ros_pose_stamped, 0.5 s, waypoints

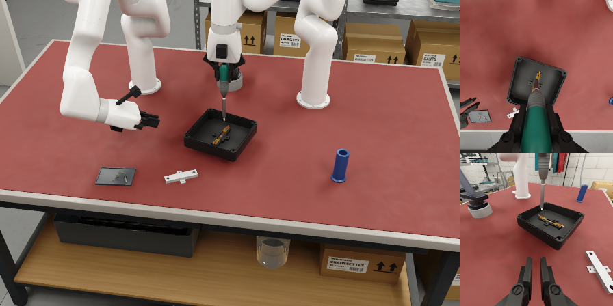R 429 -195 877, -39 82 -42, 91 43 0, 12. L 344 33 1024, 0 -1 -100, 0 100 -1, 30. Camera 1718 254 1869, -76 -11 -64, -15 99 0
right_pose: {position: {x: 0.4293, y: -0.1953, z: 0.8772}, orientation: {x: -0.453, y: -0.712, z: -0.287, w: 0.453}}
right_gripper: {position: 0.0120}
left_pose: {position: {x: 0.3443, y: 0.0332, z: 1.0239}, orientation: {x: 0.000, y: 1.000, z: -0.003, w: 0.002}}
left_gripper: {position: 0.0298}

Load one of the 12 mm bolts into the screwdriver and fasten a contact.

right_pose: {position: {x: 0.4293, y: -0.1954, z: 0.8772}, orientation: {x: -0.453, y: -0.712, z: -0.287, w: 0.453}}
left_pose: {position: {x: 0.3430, y: 0.0403, z: 0.9965}, orientation: {x: 0.000, y: 1.000, z: -0.002, w: 0.001}}
left_gripper: {position: 0.0002}
